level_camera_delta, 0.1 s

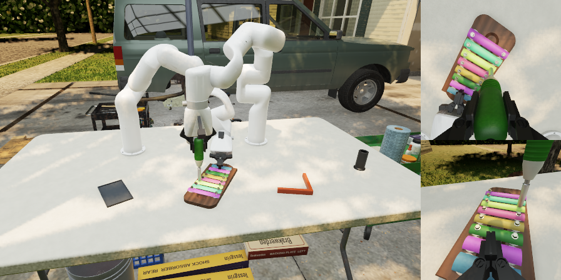R 42 555 988, -11 33 -94, -99 0 12, 0. L -45 419 882, 1 100 -2, -98 1 -17, 35. Camera 1360, 0 41 91, 100 0 0

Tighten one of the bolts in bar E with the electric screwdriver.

R499505500501500501500 L501505502501500500465
